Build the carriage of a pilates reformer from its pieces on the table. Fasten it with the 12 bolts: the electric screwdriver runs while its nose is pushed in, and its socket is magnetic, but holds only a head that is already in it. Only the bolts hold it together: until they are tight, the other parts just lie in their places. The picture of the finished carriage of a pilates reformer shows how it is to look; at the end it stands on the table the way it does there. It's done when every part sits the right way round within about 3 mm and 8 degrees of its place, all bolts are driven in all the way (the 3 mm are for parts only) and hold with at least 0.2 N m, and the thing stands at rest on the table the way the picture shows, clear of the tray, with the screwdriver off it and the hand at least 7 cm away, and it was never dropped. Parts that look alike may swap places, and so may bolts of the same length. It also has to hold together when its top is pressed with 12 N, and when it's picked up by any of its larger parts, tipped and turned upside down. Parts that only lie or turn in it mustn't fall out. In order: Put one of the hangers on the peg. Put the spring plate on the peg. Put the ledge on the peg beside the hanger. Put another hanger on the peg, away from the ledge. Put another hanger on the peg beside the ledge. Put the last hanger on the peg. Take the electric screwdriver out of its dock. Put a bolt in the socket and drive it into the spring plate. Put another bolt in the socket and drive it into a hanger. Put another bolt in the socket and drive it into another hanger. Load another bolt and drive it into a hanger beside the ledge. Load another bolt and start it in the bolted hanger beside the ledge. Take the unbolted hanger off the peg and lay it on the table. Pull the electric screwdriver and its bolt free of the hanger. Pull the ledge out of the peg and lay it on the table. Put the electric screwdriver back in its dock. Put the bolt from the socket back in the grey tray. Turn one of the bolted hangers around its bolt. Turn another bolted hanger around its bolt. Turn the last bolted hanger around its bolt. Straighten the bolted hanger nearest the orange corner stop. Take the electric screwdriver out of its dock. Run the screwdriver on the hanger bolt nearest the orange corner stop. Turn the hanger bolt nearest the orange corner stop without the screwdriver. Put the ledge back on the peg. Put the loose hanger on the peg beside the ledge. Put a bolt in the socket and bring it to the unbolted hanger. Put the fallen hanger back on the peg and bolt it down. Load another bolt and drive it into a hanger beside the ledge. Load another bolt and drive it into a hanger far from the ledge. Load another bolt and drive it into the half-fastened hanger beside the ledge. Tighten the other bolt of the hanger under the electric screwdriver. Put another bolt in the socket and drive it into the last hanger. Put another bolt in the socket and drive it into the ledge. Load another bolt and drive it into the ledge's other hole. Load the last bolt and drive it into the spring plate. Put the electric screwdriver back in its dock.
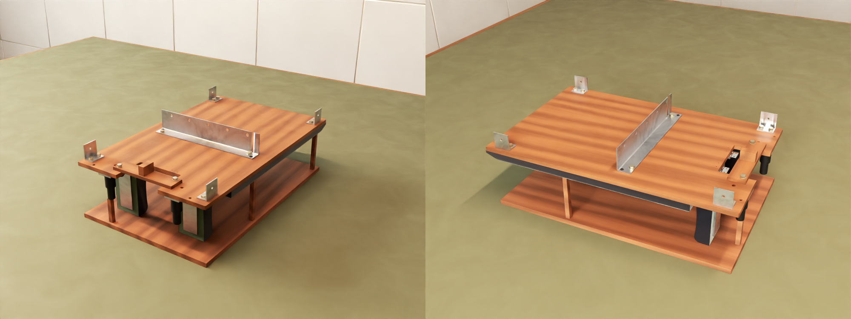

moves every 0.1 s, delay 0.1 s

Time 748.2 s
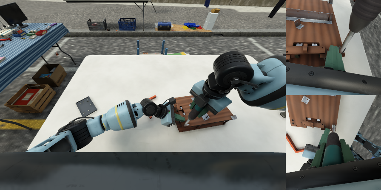C551 R557596308500600500549500413033e627557279 L556628313588547492491500400000e437601287

hold
hold
hold
hold
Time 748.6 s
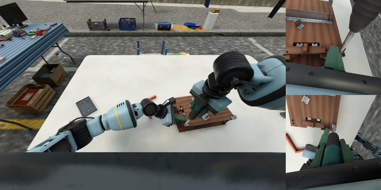C551 R557596308499600500549500413033e627557279 L556627313588547492491500400000e437601287

hold
hold
hold
hold
